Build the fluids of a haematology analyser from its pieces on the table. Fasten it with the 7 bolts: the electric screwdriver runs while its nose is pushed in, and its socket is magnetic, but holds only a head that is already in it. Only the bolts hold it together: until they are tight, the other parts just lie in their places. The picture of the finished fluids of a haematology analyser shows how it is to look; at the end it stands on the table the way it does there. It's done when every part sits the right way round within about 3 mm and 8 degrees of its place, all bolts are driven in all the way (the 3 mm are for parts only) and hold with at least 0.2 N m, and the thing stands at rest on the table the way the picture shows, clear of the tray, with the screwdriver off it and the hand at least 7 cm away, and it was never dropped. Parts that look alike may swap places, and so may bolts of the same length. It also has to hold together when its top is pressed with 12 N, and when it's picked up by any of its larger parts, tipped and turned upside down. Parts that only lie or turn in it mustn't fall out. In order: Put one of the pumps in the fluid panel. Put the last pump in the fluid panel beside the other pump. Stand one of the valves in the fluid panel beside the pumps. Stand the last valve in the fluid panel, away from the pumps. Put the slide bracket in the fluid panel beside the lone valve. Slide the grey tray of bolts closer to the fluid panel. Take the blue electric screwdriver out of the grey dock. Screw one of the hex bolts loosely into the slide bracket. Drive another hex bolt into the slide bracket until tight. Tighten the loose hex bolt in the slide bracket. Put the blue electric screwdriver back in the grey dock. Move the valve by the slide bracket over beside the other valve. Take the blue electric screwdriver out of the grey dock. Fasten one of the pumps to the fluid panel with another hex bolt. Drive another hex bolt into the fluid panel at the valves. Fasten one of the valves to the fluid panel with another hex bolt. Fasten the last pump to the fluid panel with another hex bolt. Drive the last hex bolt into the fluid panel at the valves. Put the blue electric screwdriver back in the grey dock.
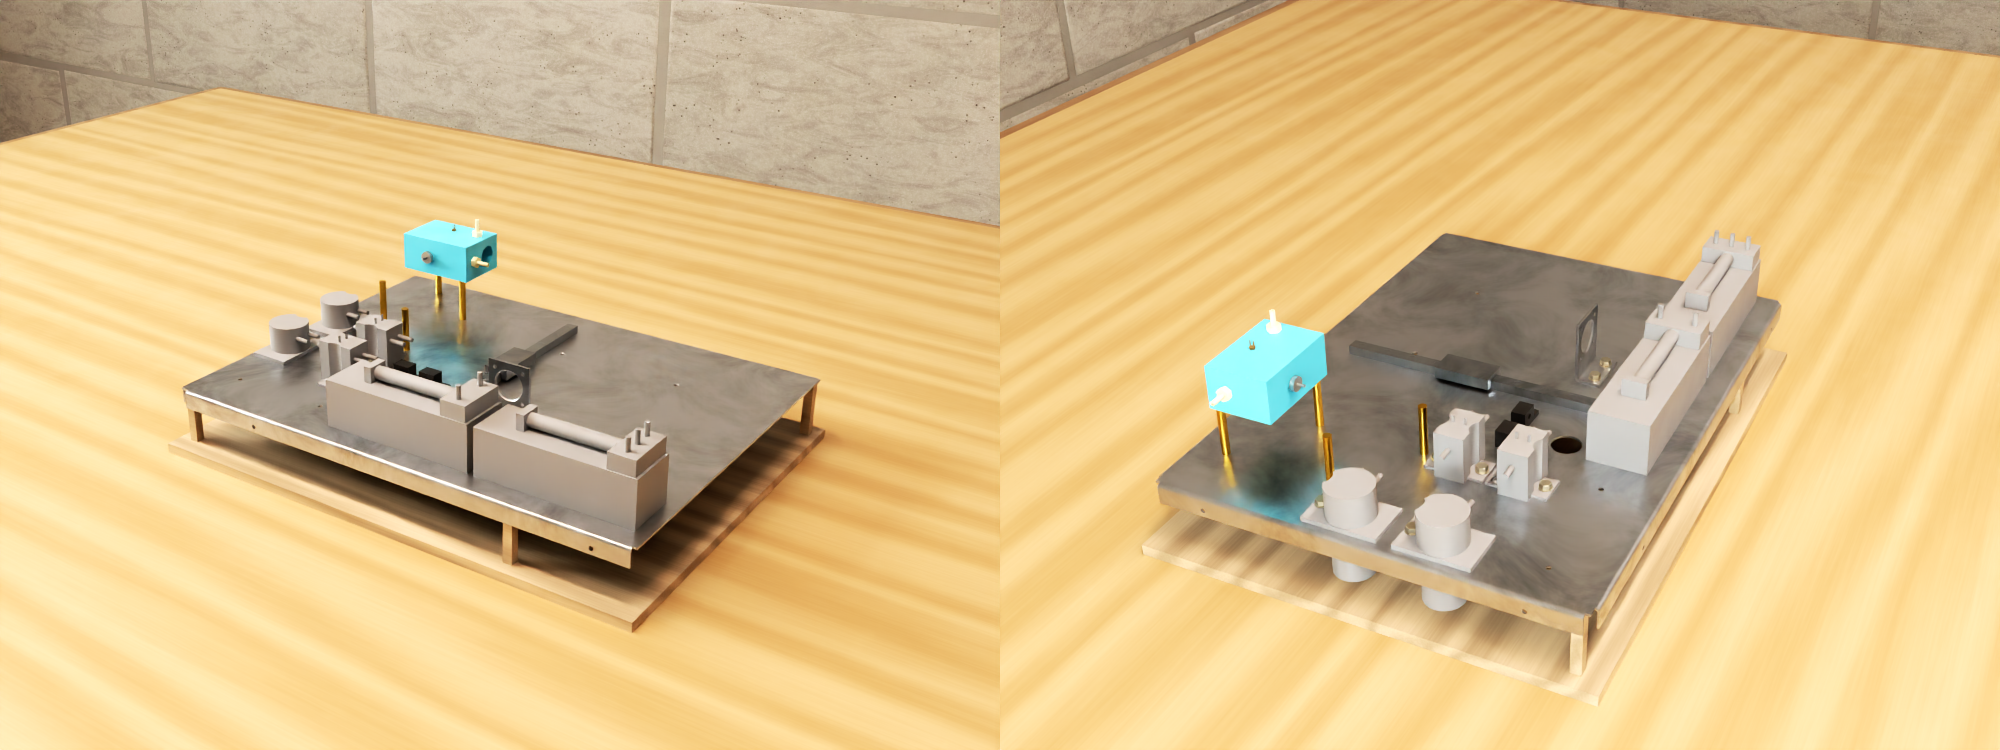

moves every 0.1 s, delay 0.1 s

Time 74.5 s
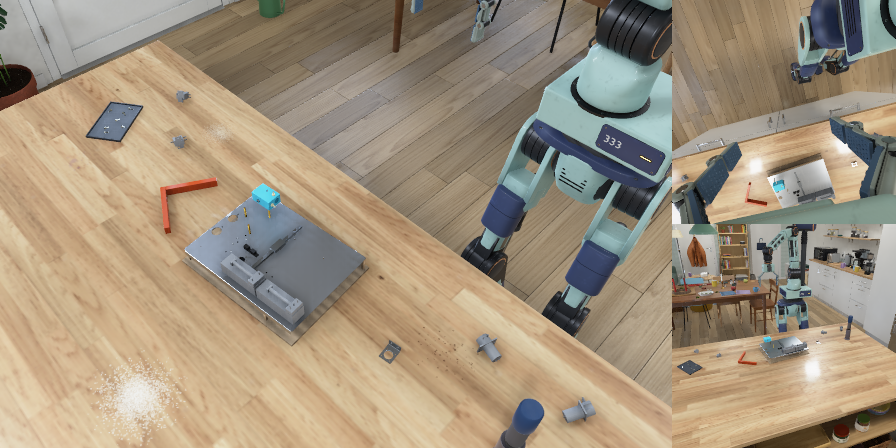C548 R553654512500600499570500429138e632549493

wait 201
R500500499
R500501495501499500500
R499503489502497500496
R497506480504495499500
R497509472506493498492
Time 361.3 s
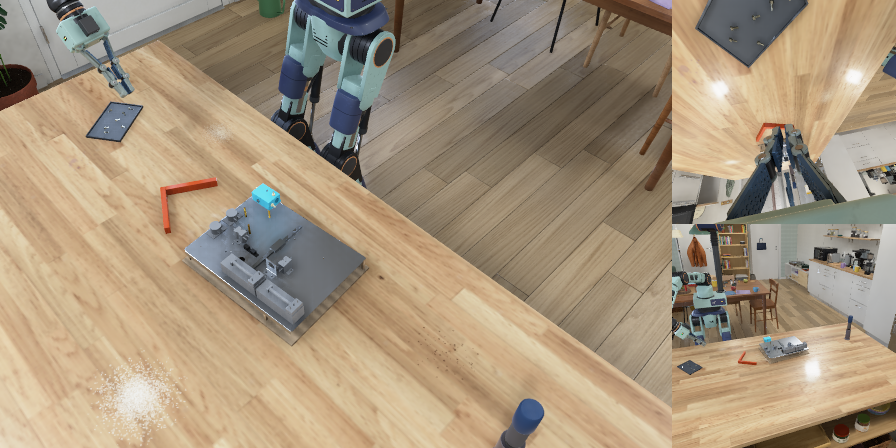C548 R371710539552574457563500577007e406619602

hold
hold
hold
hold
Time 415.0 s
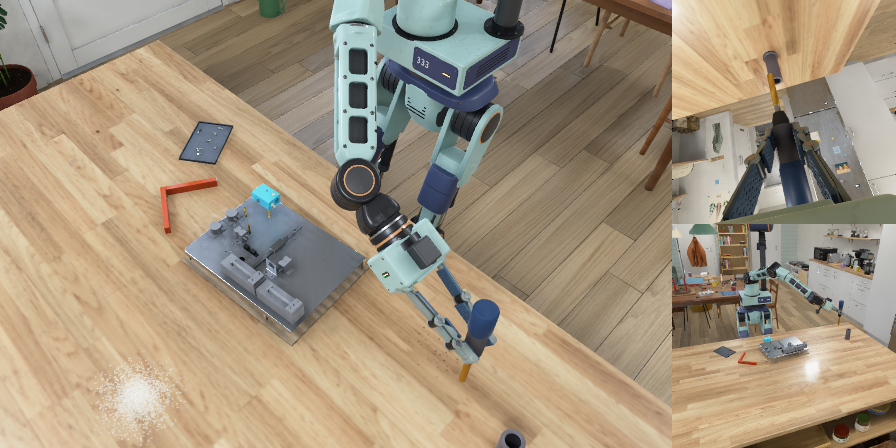C548 R547686358561550438572499570029e507611481

B500463499
B500464499
B500464500
B500466500
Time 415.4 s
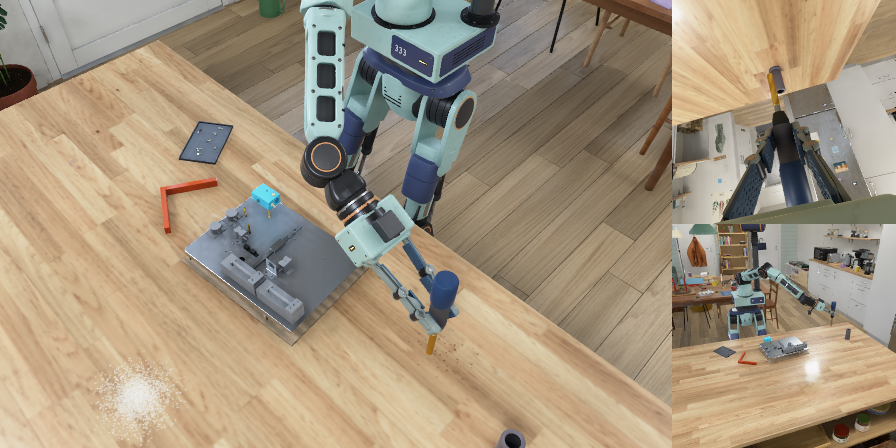C548 R535686369561550438572499570029e496611492

B500469500
B500472500
B500475500
B500478499
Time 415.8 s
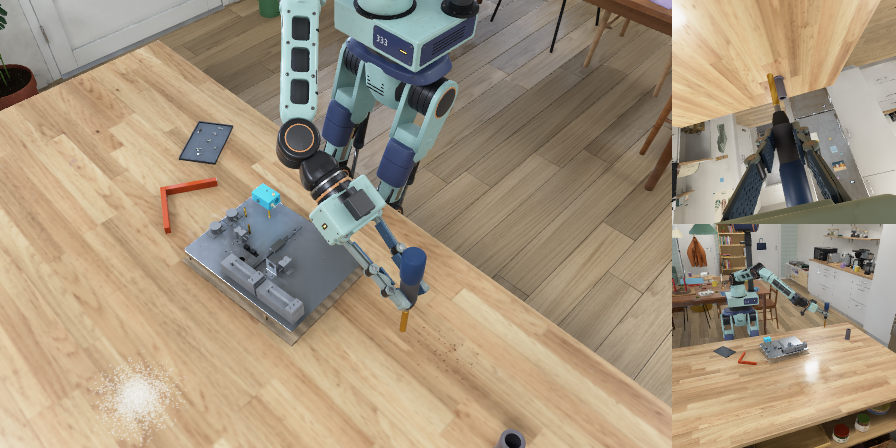C548 R526686379561550438572499570029e487611501

B500482499
B500486500
B500490500
B500495500
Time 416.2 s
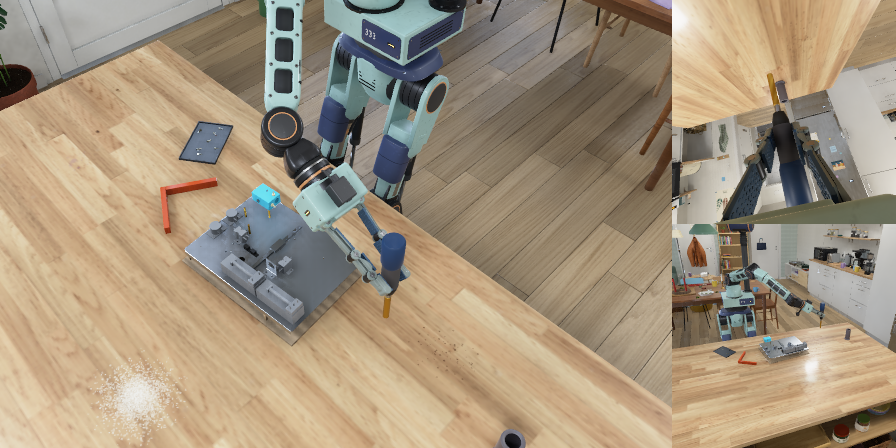C548 R520686384561550438572499570029e482611506

hold
hold
hold
hold
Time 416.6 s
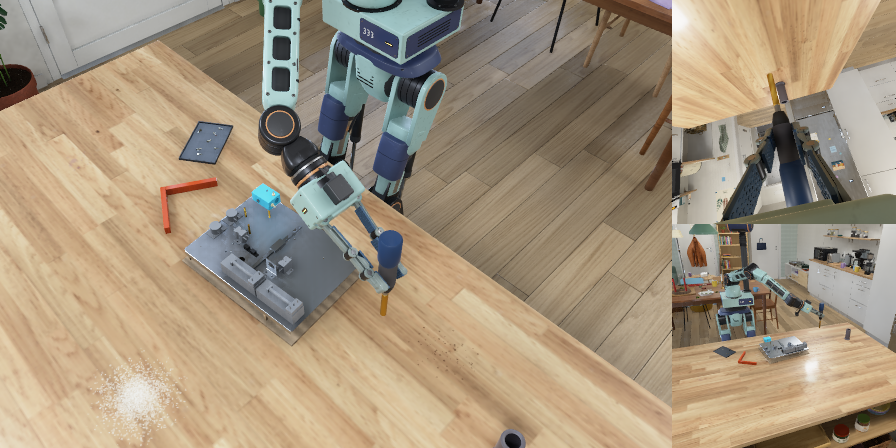C548 R520686385561550438572499570029e482611506

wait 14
R499499501
R496499504502501500500
R492499507505502501500
R485500513508503501500
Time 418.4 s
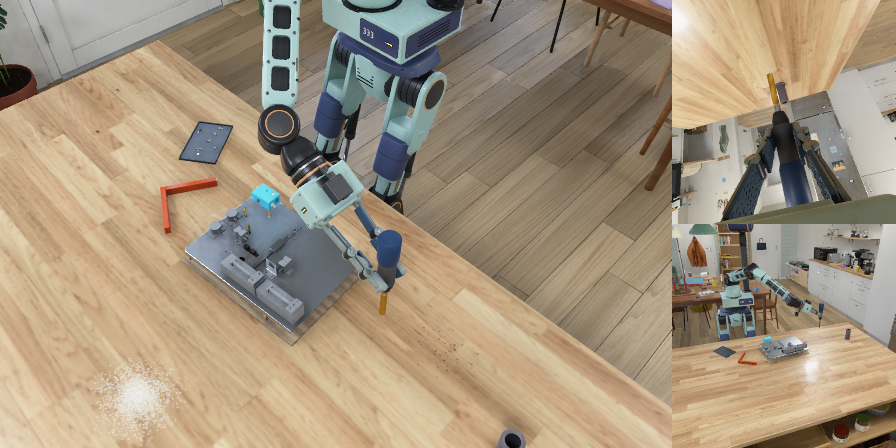C548 R519686385560550438572499569029e482610507

R479502520512505502500
R472503526516508503500
R469503530519509504500
R467505533520510504500
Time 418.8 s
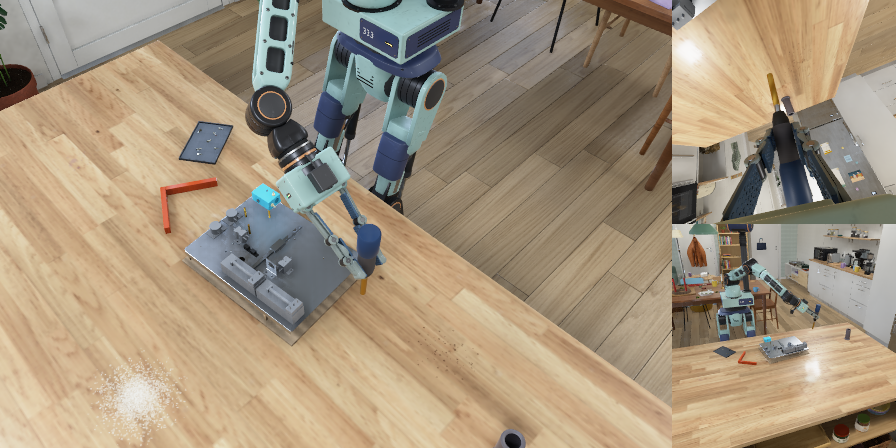C548 R508687395552565445579488560029e486599510

R466506534520511504500
R464506535520512505500
R463505535519513506500
R465506535518514506500
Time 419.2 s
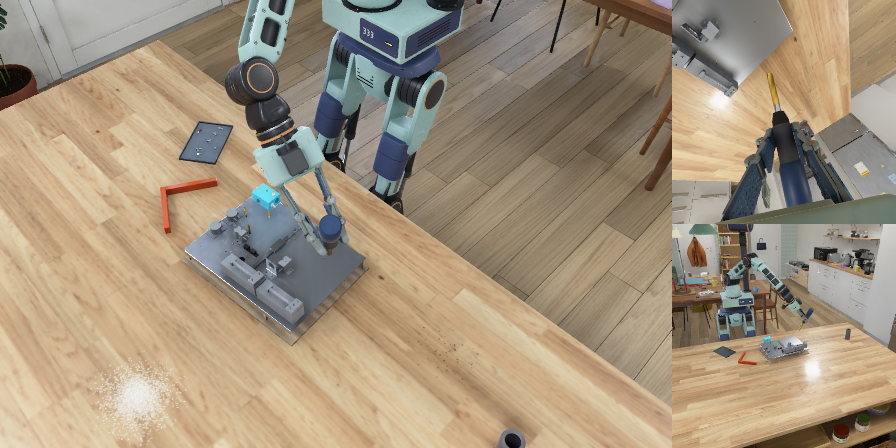C548 R493690410539582458589479540029e491591513

R465507535517514506500e516492499
R464508534517514507500
R465508532516514507500
R464509533515515507500
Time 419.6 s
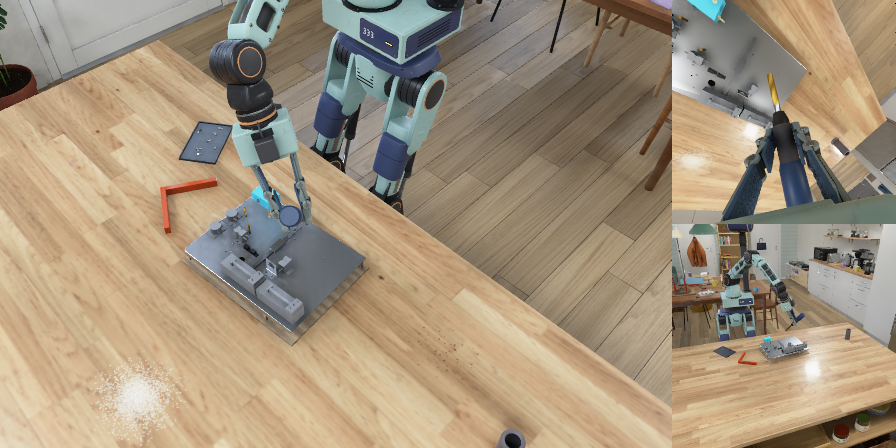C548 R478694424523594474597480515029e497589512

R464510533514515507500
R464510534513515507500
R465510533513515507500
R466510533512515508500
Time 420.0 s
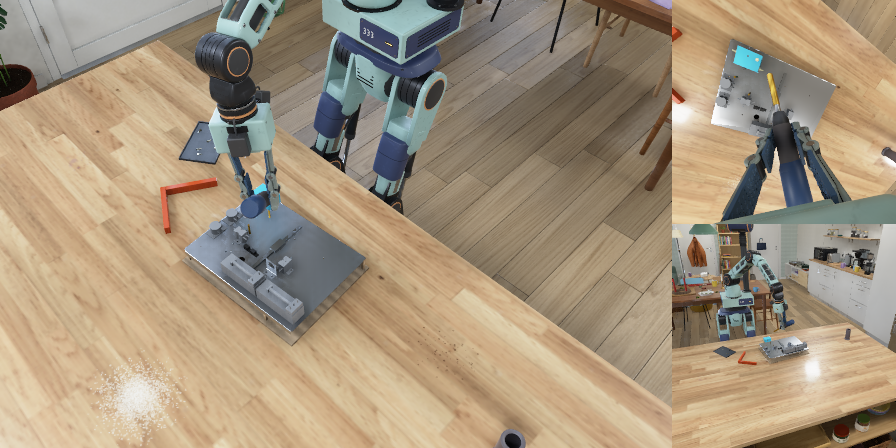C548 R462698439510599490599489489029e498590511

R467510533511515508500
R466511535510515508500
R465511535509515508500e503510493
R465511536509515508500
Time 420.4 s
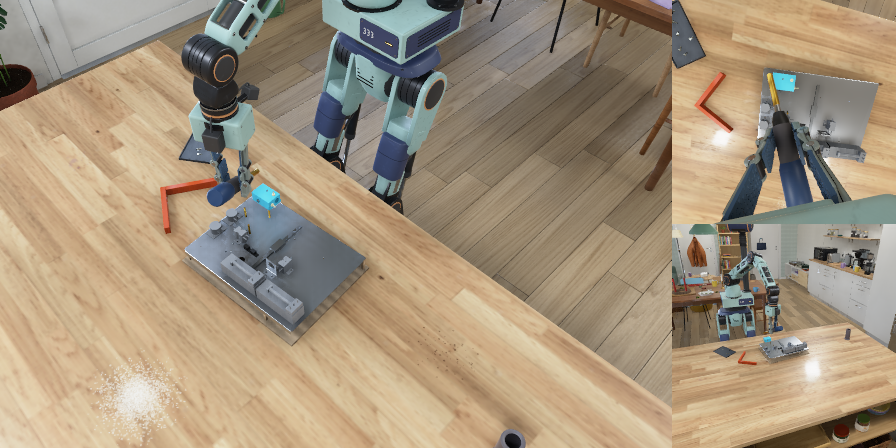C548 R447703453498600506594504466029e499594508

R466509535509515508500
R465509534508515509500
R464510532507515509500
R465512532507514509500
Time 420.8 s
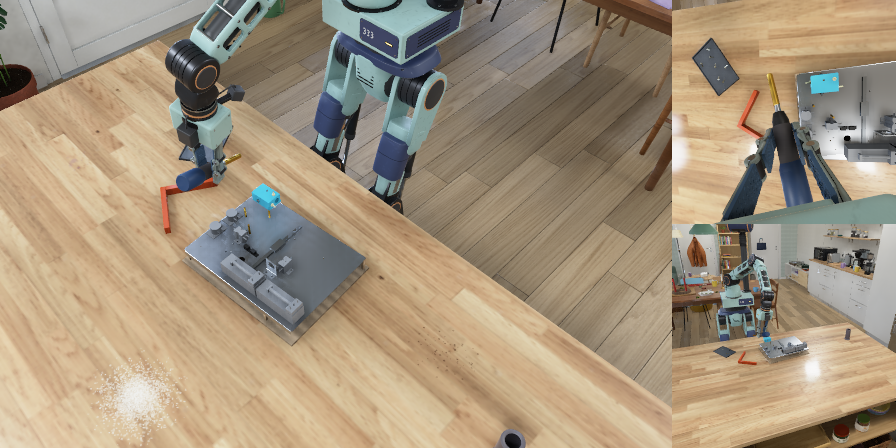C548 R433707467490598518584518449029e498598506

R465512532506514509500
R467511531505514509500
R466510533506514509500
R467512533505514509500e489524494
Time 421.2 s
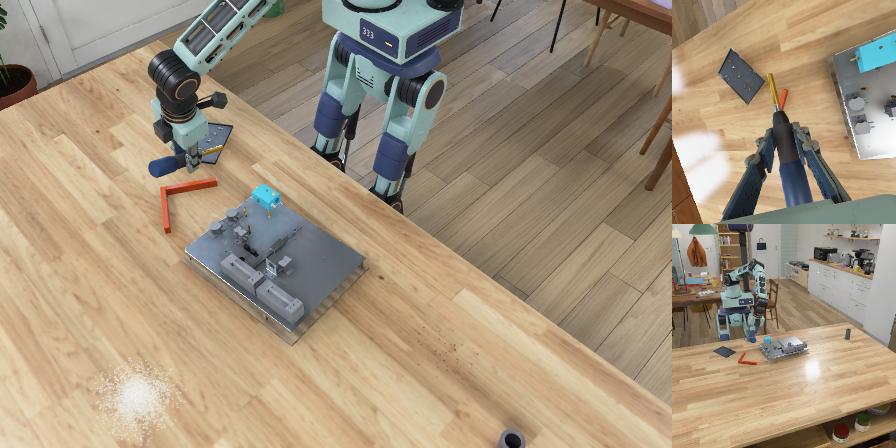C548 R416714482482593532565536433029e492608503

R467514533505514509500
R467513533504513510500
R466513533504512510500
R468514532504512510500
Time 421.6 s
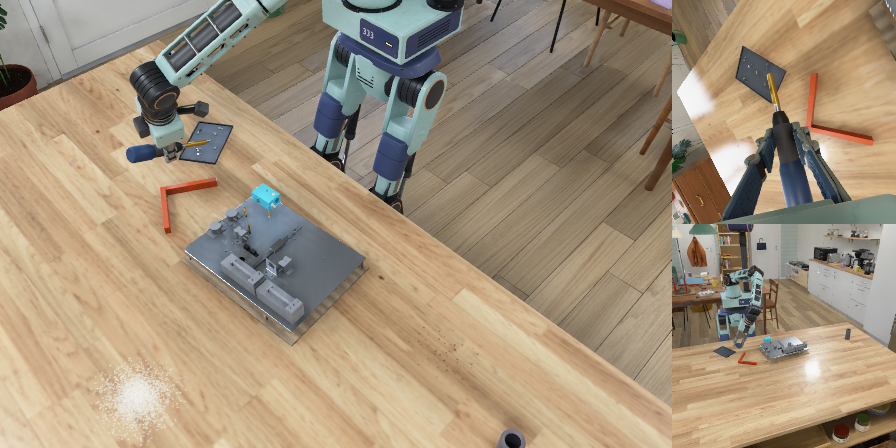C548 R401720497478587543544548424029e485620502

R473516528504511509500
R481518519502507506500
R489519509501504504500
R495516503
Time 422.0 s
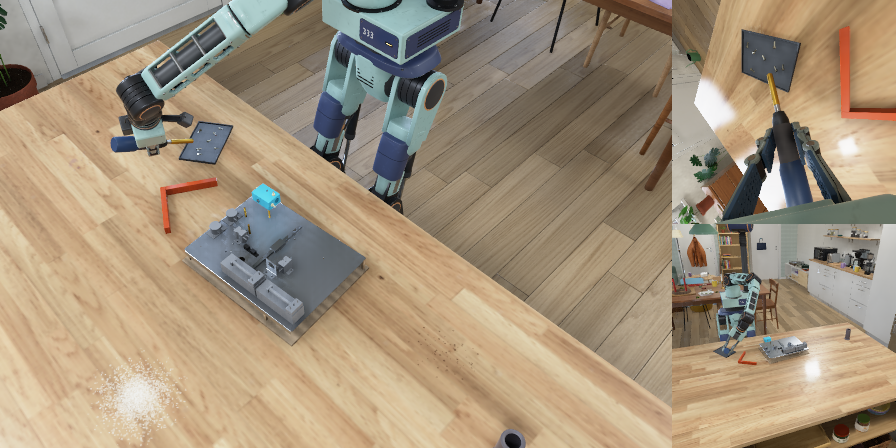C548 R391726507476583550529556422029e480628503

R499510501
R500504500
hold
hold
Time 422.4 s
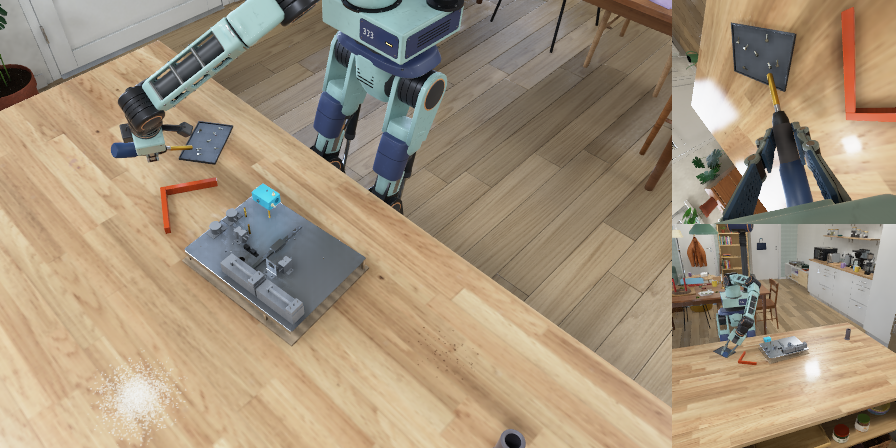C548 R389732508475582551526557422029e478633503

R501499500
hold
hold
hold
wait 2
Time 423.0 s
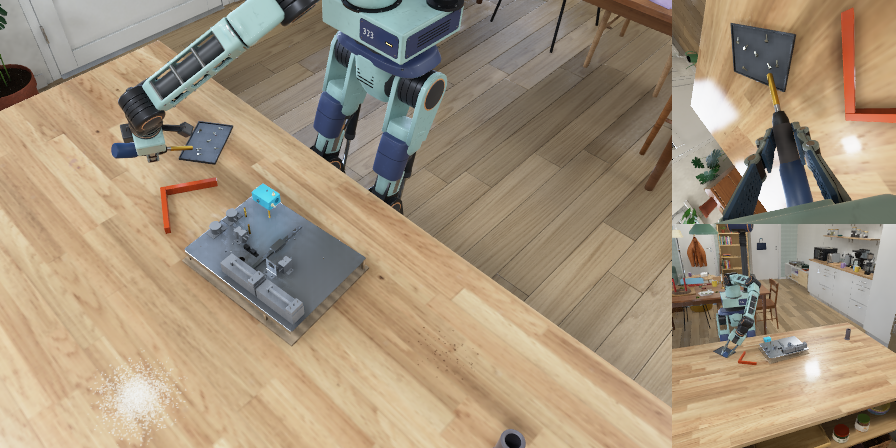C548 R390732508475582551527556422029e478633503

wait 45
R502502501
R503505503
R504507503
R505506503
R505503504
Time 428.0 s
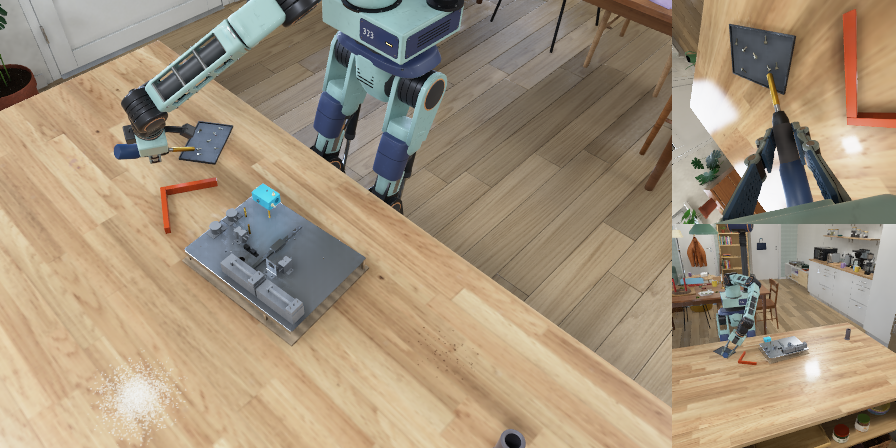C548 R391734509475582551526556422029e479633502

R505500504
R506499503
R507499503
R508499505
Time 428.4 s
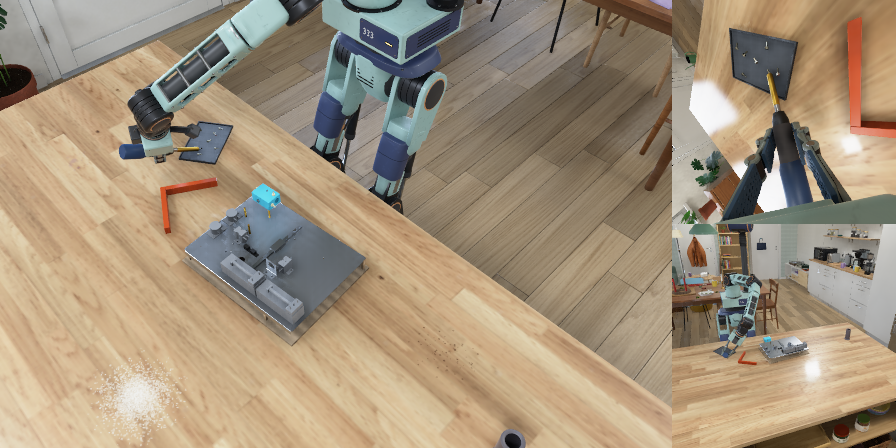C548 R393735511475582551527556422029e482631502

R510499507e511495495
R512499507500499500500
R513499507
R513499508
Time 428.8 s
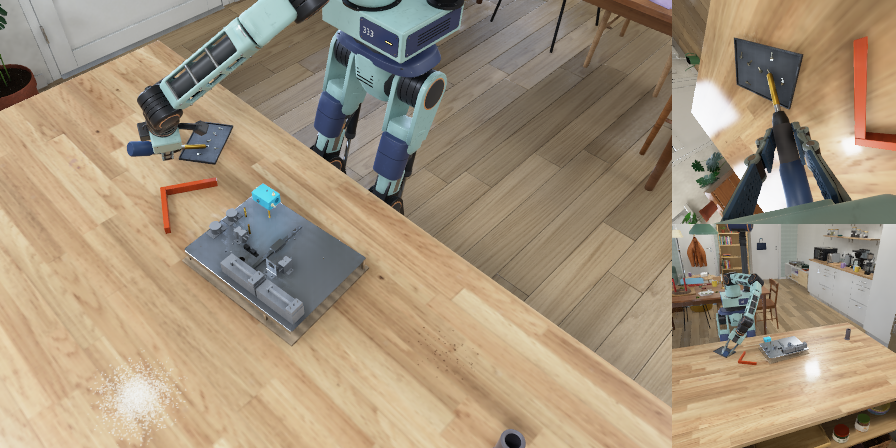C548 R398735514474582550527556422029e487628500

R513498508
R514499507500499500500
R514499507
R514499506501498500500
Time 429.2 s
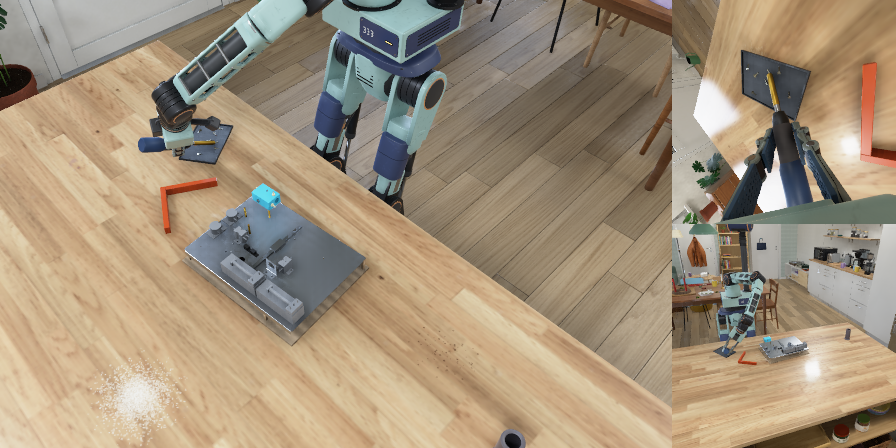C548 R404735517474583550528556422029e491624499

R513499504501496500500
R512499499500491500500
R511499495500487500500
R510499496500488500500
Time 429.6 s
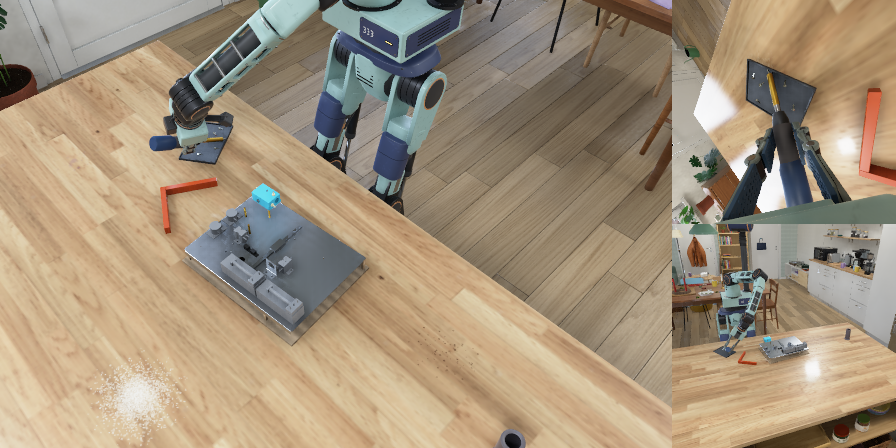C548 R408735518470582548534556425029e496621498

R508499499500490500500
R506499507
R504499514
R503499515500500500500
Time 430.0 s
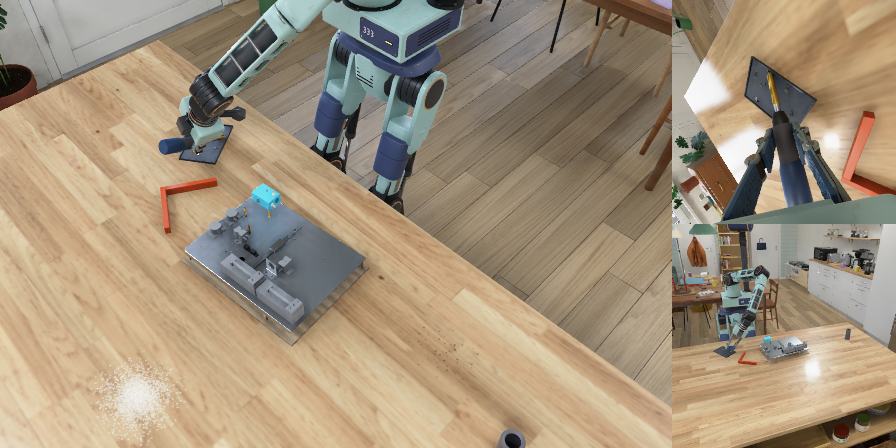C548 R412735520463582543544557431029e501616497

R503499515
R503499513
R502500511501501499500
R500500507
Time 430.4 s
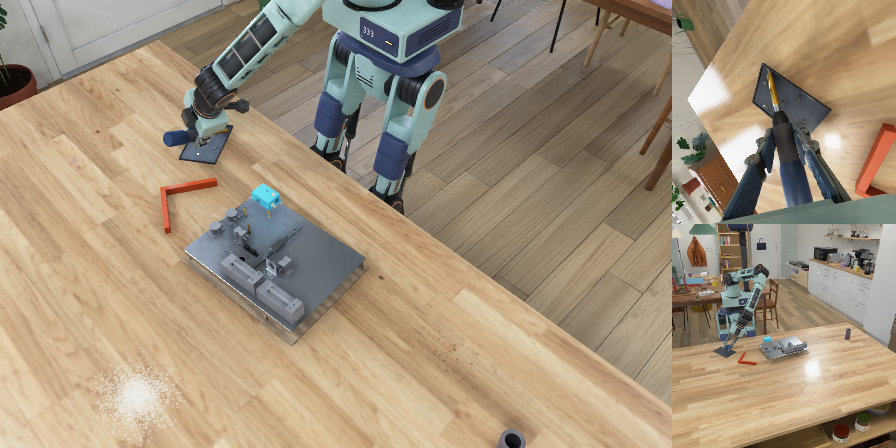C548 R413735526463582543545557431029e501615498

R500501504501501500500
R501500502501500500500
R502499500500498500500
R503499499500497500500
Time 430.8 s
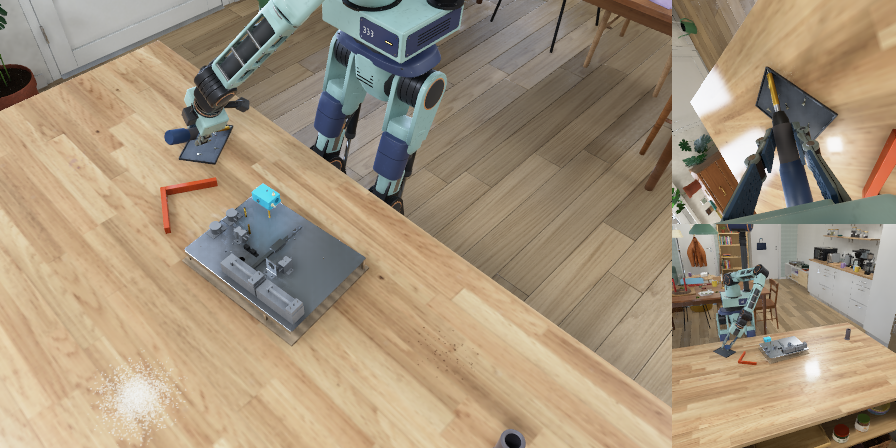C548 R413735527464582545544557431029e500615498

R503500498500497500500
R503500498500496500500
R503499499500496500500
R504499499500496500500
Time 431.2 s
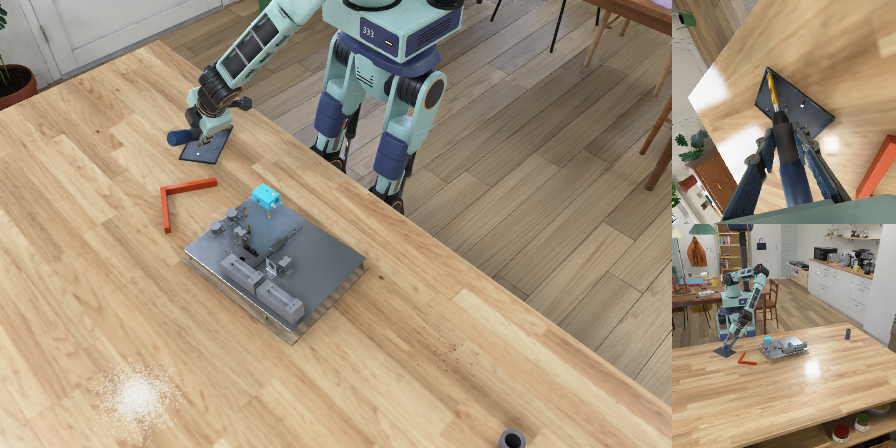C548 R414735527462582542549557434029e502614498

R504499499500497500500
R504499499500497500500
R504500499500497500500
R504500499501497500500
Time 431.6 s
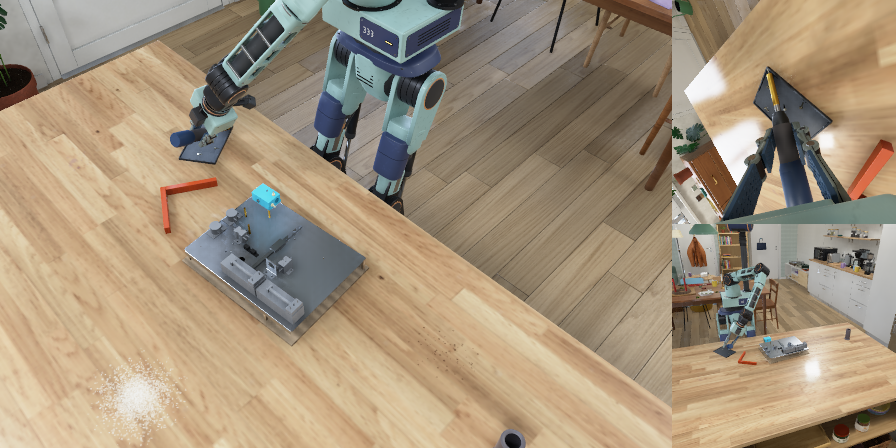C548 R416735526459582540552557436029e504613498

R504500499501497500500
R504500500500497499500
R503500500499496498500
R502500501497496495500
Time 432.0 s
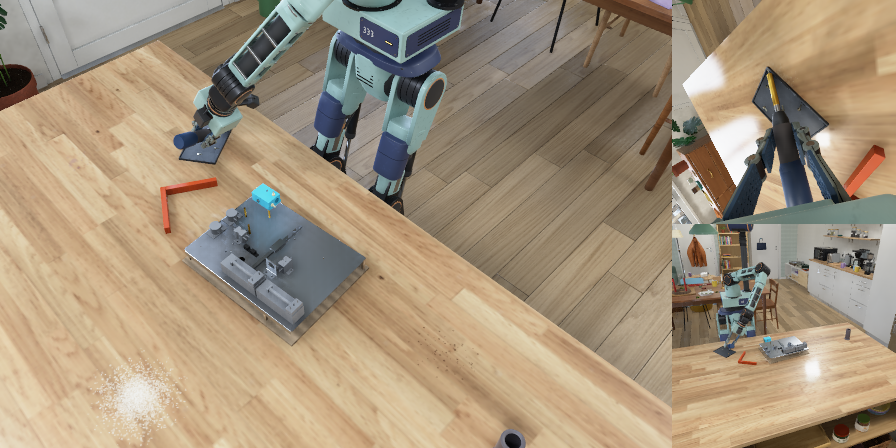C548 R417735525457582538555557439029e506612498

R501500502496496492500
R501500503495496489500
R501501502494495487500
R501500502493494487500
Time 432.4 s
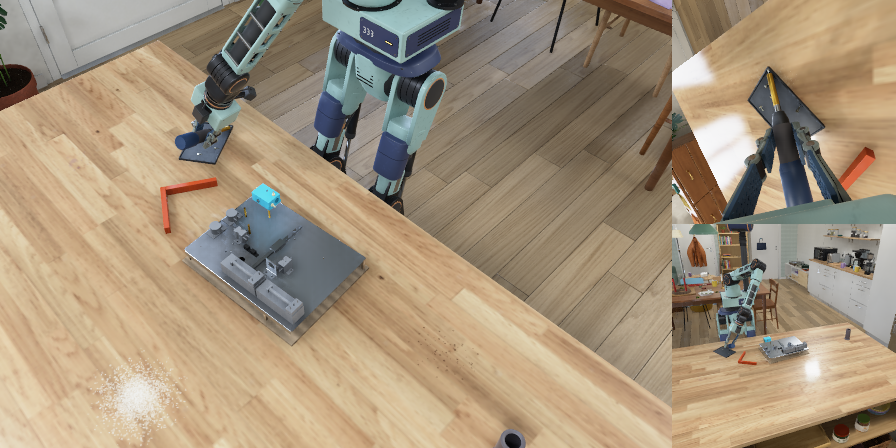C548 R417736525465589530567546442029e492601506

R501500502493494487500
R500499501493495487500
R500500501493495487500
R500499500492494487500
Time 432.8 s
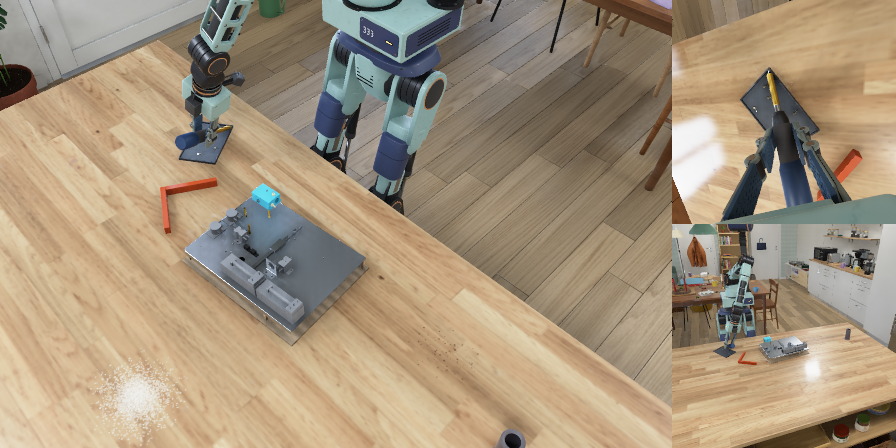C548 R417736525480596519579527445029e474592521

R501499500492494487500
R500499500493494488500
R500498500493494488500
R499498500493495488500
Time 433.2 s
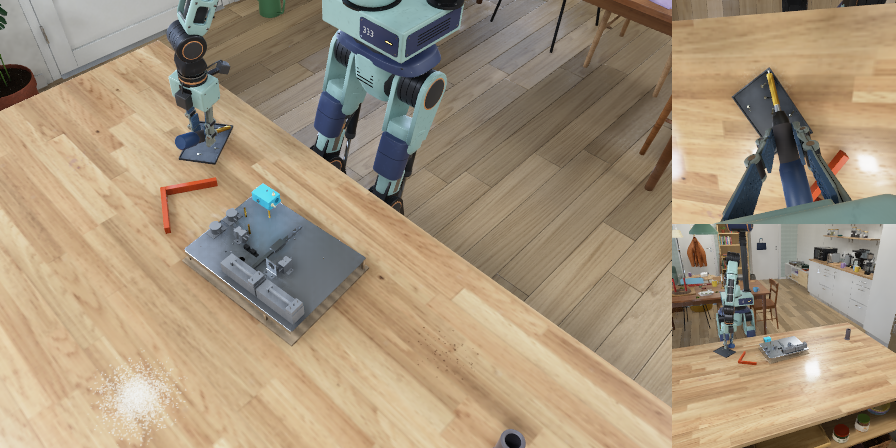C548 R417735525497600509588507453029e461590536

R499499500493495488500
R500500500493494488500
R500499500493494488500e481513523
R500499500493494488500
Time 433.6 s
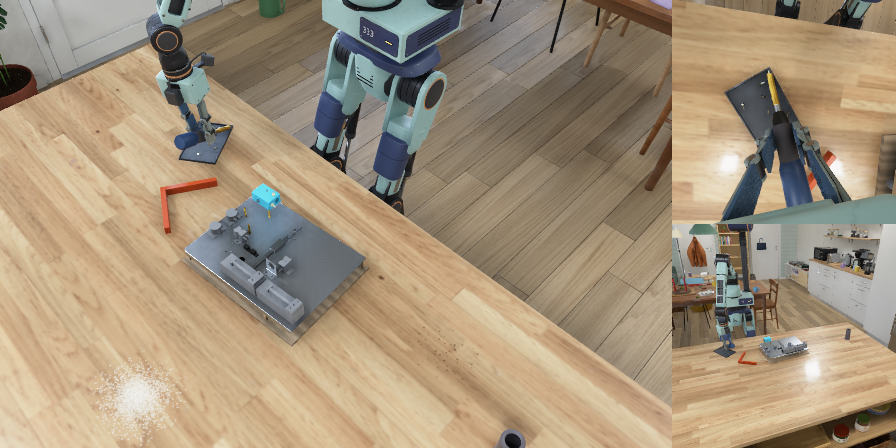C548 R417735525515599500591486462029e451594548

R500499500493494488500
R499499501493494489500
R499500501493494488500
R499500500494494488500
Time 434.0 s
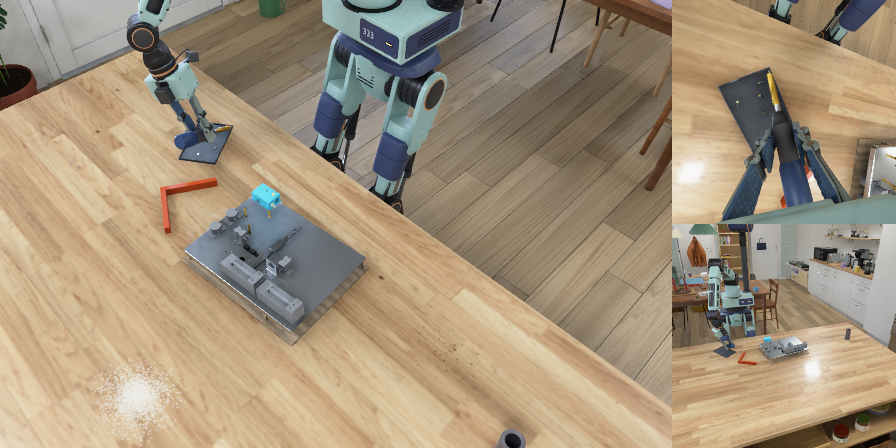C548 R417735525533594493590466473029e443603555

R499500501494494488500
R499500501494494489500
R500500501494494489500
R499500500495496492500
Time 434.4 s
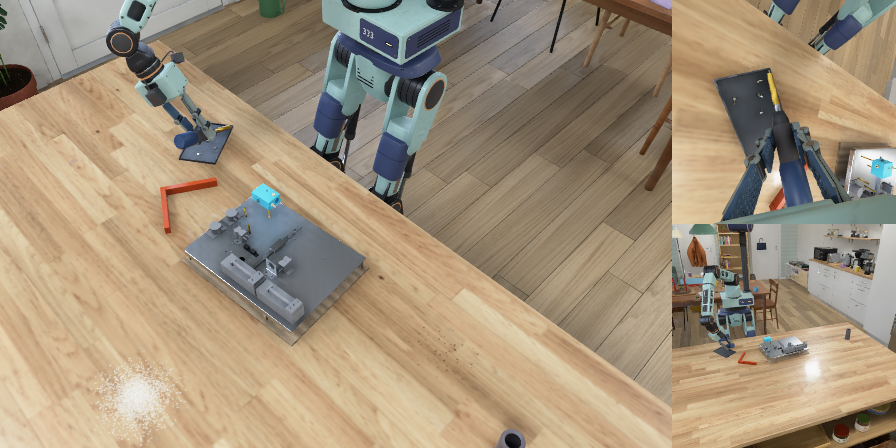C548 R416735525551585489584448485029e437615559

R499499499497497495500
R499496499
R498493499499501499500
R495488500499504500500
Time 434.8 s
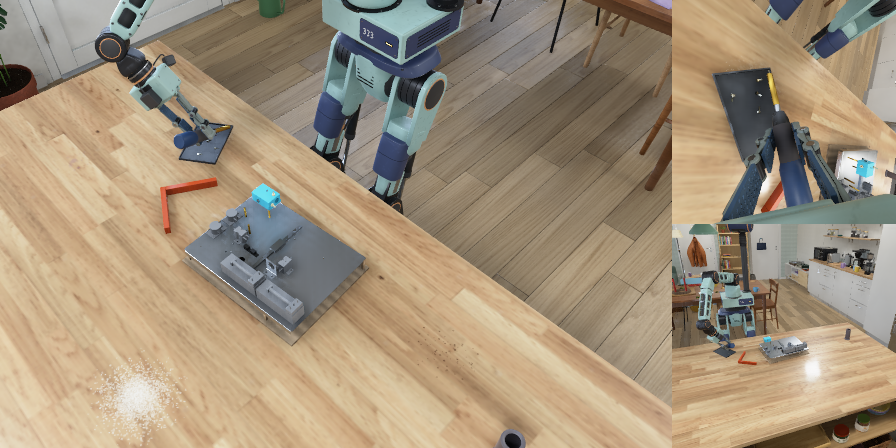C548 R416734525557581488581442490029e436618560

R494484502500507500500
R495485503500507500500
R496489503500505500500
hold
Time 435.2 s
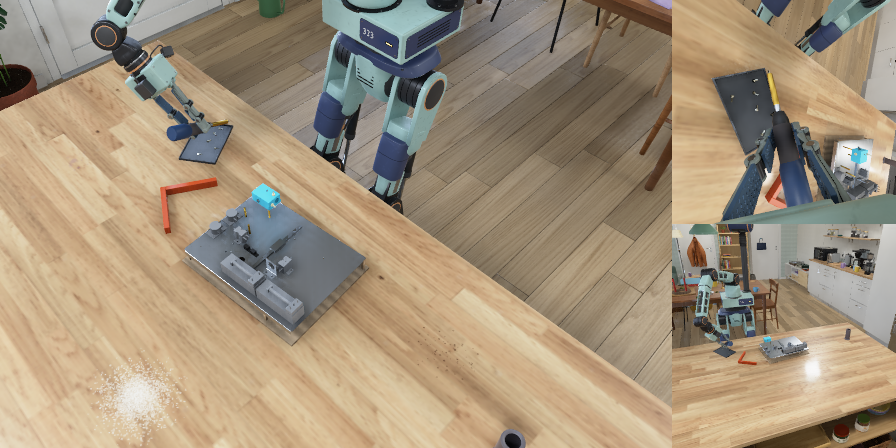C548 R414729526556581482580442483029e436613563

hold
hold
R500499500
hold
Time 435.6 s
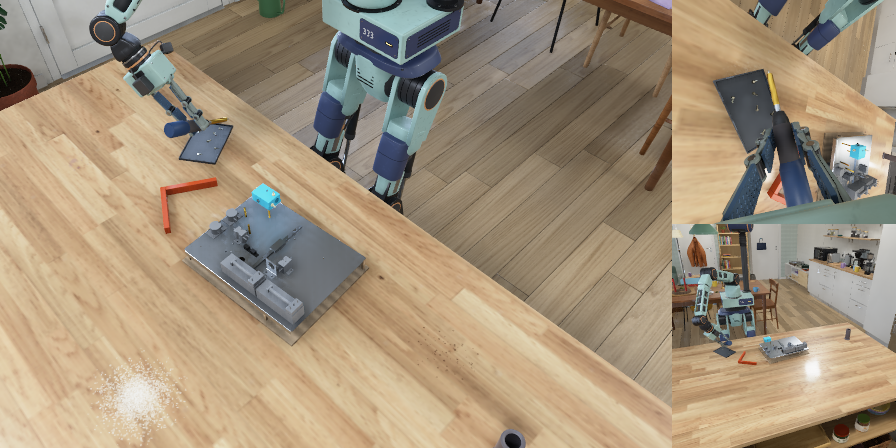C548 R413728526556581482579442482029e436613564

hold
hold
hold
hold
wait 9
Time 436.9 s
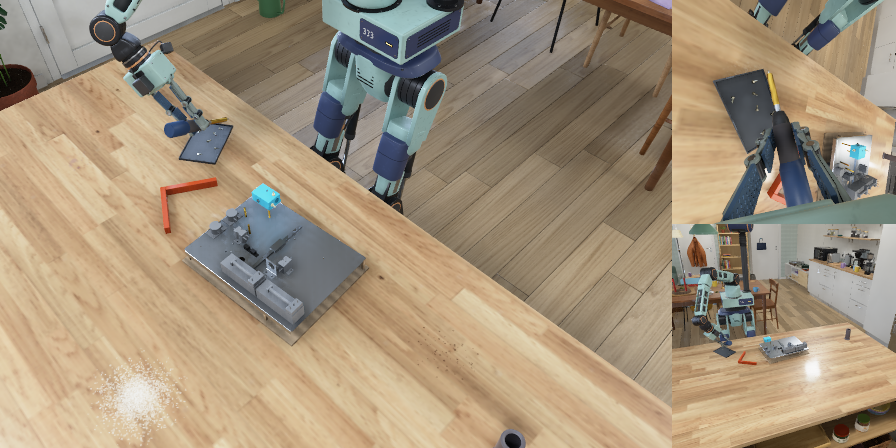C548 R413728526556581482579442482029e436613564

hold
hold
hold
hold
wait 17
